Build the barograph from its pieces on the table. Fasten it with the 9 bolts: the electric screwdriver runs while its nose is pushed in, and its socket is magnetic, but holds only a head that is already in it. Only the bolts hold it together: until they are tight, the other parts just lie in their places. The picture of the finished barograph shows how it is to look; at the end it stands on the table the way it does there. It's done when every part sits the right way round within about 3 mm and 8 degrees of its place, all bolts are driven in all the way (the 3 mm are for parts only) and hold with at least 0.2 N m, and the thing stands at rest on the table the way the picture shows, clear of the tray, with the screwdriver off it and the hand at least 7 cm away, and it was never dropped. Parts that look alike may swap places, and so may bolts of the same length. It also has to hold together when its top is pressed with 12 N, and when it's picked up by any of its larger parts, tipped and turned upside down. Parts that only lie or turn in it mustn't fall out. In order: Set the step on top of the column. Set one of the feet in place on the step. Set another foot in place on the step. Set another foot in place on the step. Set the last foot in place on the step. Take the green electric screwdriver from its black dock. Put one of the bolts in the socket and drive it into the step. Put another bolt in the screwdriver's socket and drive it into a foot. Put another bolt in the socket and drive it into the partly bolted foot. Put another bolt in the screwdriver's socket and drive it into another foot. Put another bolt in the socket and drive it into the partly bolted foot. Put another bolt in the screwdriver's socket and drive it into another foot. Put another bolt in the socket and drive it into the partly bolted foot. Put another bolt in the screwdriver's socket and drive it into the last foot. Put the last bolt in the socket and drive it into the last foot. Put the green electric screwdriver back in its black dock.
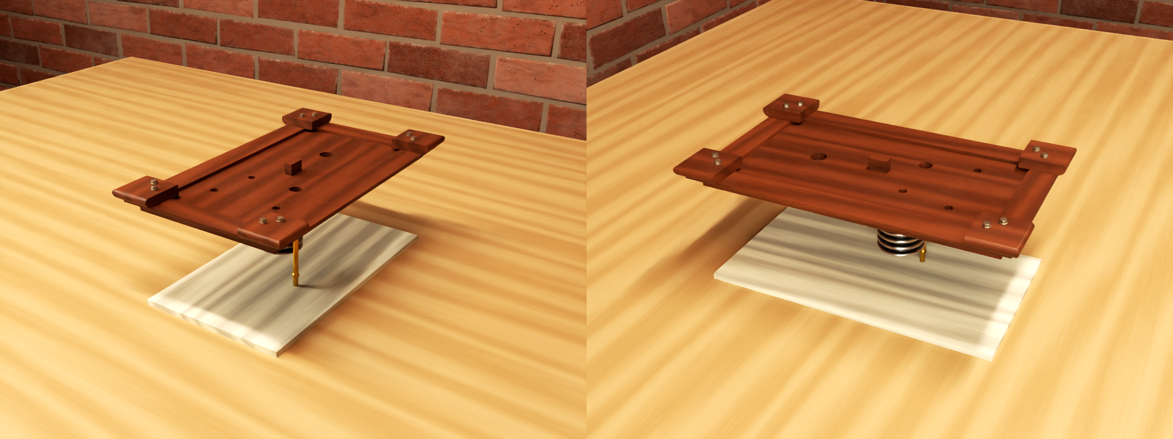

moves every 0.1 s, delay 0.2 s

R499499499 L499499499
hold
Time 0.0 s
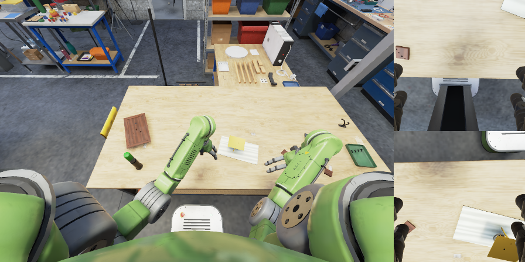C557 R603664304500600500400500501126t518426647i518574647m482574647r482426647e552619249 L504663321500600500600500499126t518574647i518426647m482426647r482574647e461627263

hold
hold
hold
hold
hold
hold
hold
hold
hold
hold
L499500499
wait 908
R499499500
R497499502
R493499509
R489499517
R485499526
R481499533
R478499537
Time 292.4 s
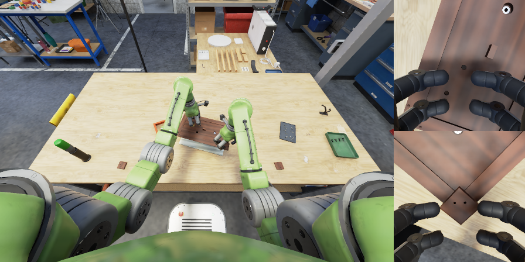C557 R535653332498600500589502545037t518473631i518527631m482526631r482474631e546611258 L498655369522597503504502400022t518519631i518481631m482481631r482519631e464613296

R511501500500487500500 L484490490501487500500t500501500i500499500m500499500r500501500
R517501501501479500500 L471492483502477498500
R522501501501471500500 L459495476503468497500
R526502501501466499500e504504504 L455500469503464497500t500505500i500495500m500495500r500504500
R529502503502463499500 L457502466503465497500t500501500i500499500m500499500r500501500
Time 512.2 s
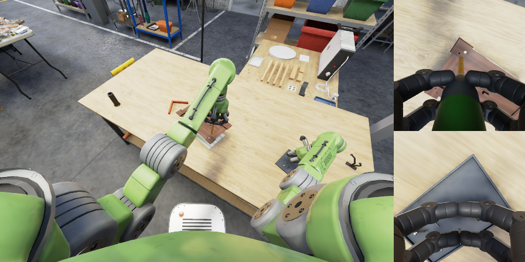C557 R638689325496599511599502513000t518494630i518505630m482507630r482493630e580614270 L522626348502600499404502528009t519513630i518488630m482491629r482511629e480583288

R473489506514463505500 L550482503501503499500e535484517
R472489506515463504500 L547483502501504499500
R471489506516464503500 L539485501501503499500
R470488506518464502500 L528489500501502498500
R470489506520464501500 L515499499
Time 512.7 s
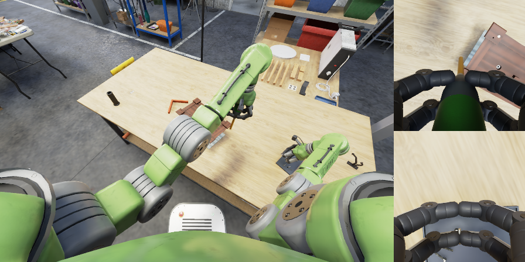C557 R621681330475593527566496575000t518494630i518505630m482507630r482493630e575615266 L548615350502600499406502534009t519513629i518488630m482491629r482511629e496571295

R470489506522465500500 L506505500
R471489506523467499500 L502508499
R471489506524468498500 L499506499
R471490506526469498500
R471490506527470497500
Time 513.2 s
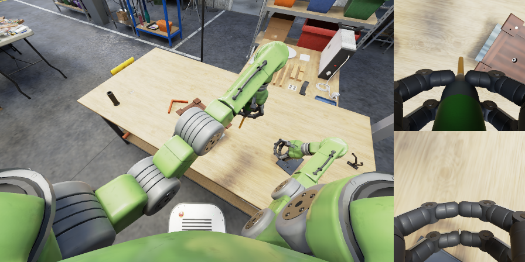C557 R607676334457582539514463592000t518494630i518505630m482507630r482493630e572618262 L553618350503600499406503535009t519513629i518488630m482491629r482511629e499572296

R471490506528471495500
R471490507530473494500
R471490507531475494500
R471490506532477494500
R471490506533478493500
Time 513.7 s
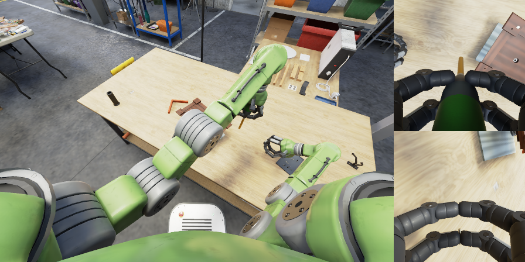C557 R589670339438561550462421548000t518494630i518505630m482507630r482493630e567623260 L553618350503600499406503535009t519513629i518488630m482491629r482511629e499573296

R471490506534480492500
R471490507534482491500
R471490507535483491500
R471490507536485490500
R471491507537488490500
